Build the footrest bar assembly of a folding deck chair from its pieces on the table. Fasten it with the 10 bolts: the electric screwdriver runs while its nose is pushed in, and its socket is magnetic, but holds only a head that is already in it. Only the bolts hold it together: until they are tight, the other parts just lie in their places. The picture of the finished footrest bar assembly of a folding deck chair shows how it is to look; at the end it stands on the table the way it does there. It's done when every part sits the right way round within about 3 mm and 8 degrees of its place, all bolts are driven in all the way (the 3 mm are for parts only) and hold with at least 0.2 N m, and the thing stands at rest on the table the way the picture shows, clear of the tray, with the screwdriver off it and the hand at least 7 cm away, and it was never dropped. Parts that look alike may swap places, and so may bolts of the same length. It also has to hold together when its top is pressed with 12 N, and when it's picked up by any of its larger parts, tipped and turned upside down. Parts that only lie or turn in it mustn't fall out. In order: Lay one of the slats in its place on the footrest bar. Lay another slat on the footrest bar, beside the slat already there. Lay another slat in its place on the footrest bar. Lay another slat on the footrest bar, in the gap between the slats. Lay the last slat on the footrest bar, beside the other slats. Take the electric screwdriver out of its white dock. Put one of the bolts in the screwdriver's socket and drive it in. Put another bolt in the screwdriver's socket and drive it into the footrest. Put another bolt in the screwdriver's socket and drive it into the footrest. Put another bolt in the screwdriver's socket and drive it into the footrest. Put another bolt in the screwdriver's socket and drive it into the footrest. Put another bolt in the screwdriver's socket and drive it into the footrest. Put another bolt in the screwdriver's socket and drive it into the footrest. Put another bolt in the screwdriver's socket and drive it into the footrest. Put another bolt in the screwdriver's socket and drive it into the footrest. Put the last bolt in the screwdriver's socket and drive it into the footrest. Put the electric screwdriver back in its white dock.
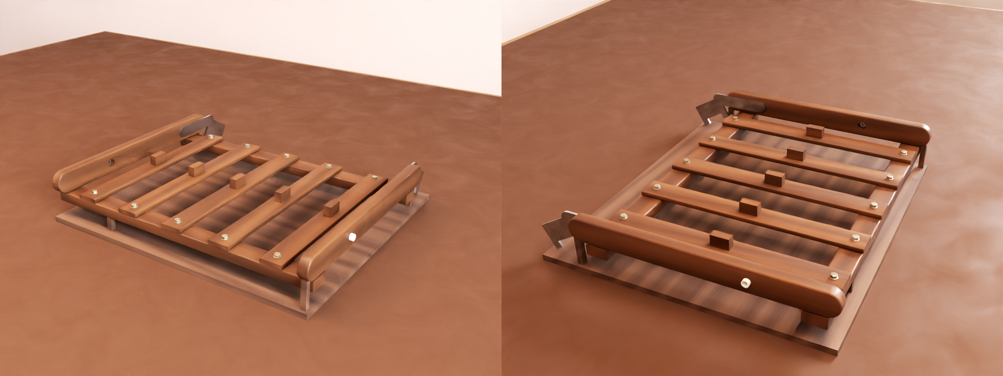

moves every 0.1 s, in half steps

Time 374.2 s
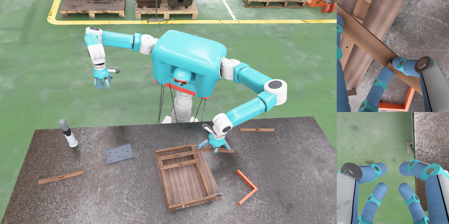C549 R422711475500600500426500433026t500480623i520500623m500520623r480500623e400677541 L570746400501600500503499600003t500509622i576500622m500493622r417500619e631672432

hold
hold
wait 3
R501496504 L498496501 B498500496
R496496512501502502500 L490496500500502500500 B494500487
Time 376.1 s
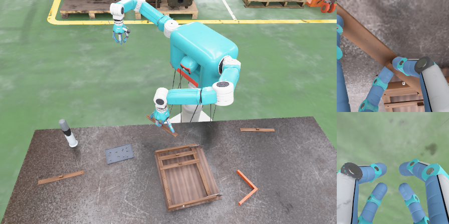C549 R430711591499600500400499493026t500480623i520500623m500520623r480500623e452674653 L500746440501600499564500576002t500508622i576500622m500493622r417500619e571675430

R493498483500494500500 L517498493500496500500 B478484422
R492496471500492500500 L527498486501492502500 B482483433
R488498462502492499500 L535500480500490500500 B486481444
R486498456500492500500 L538498478500490500500 B491480458
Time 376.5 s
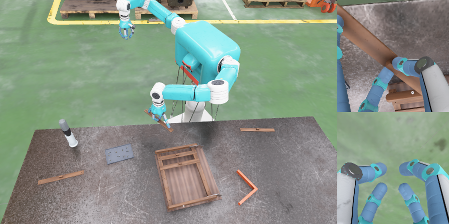C549 R437711602500600500400500499026t500480623i520500623m500520623r480500623e467674665 L497746448501600499569500572002t500508622i576500622m500493622r417500619e565674431

R486498452500490500500 L546496475500490500500 B499479472
R483496448500488500500 L547498472502488499500 B509477484
R478500444500488500500 L544498469502488499500 B519477501
R480500441500488500500 L546500465500488500500 B529478508
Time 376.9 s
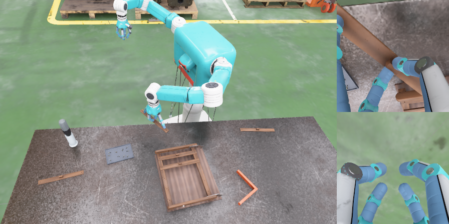C549 R430711600500600500400500500026t500480623i520500623m500520623r480500623e464676663 L490746445500600500569500572002t500508622i576500622m500493622r417500619e557673425

R489496456500490500500 L537498476500492500500 B538478504
B546478500
R499500506500500500500 L495496503 B553478496
R503498508500502500500 L490498502499502498500 B559478494
